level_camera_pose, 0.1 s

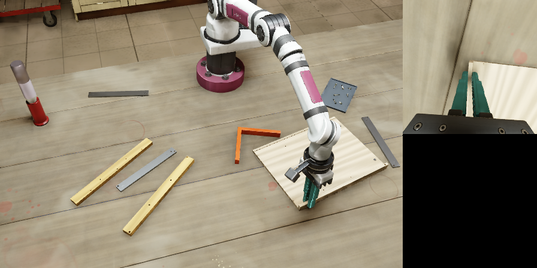R 283 884 565, 5 99 -10, -45 11 89, 8. Camera 1668, 0 74 67, 100 0 0
R571721391505599490455511589008

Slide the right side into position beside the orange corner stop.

R568721392505599490458511590000
